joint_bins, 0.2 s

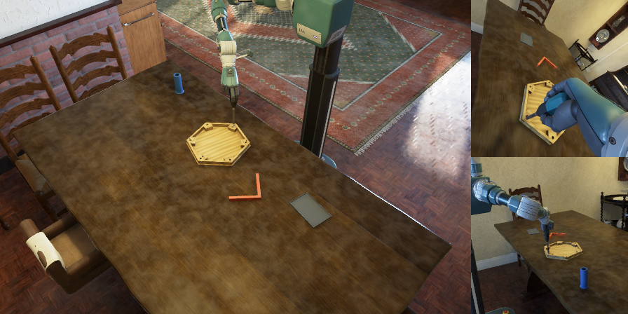R joints 69 69 -98 123 60 -29 12, 430 -125 944, 6 9 -99, 61 78 10, 25, tips 15 26 124, 23 64 125, 6 67 125, -10 43 56, -22 42 51. Torso joints 791. Base. Camera 1359 919 2011, -46 -52 -72, -73 68 -2

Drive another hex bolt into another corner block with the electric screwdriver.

140 127 117 118 185 135 56 27 128 128 128 128 128 128 128 128 128 128 128 128 128 128 128 128 128 128 128
